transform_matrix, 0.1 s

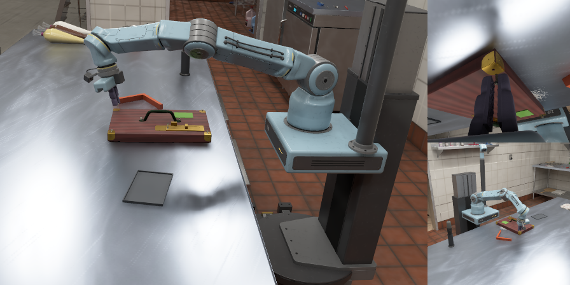R 712 -46 59, -23 8 -97, -34 -94 1, 6. Base. Camera 579 1364 586, -13 -89 -43, -99 11 7
matrix: 0.914 -0.335 -0.230 0.712 -0.327 -0.942 0.075 -0.046 -0.242 0.007 -0.970 0.059; gripper: 0.006
base: 0.000 0.000 0.000

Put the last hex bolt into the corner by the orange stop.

matrix: 0.915 -0.336 -0.225 0.714 -0.329 -0.942 0.068 -0.044 -0.235 0.012 -0.972 0.057; gripper: 0.000
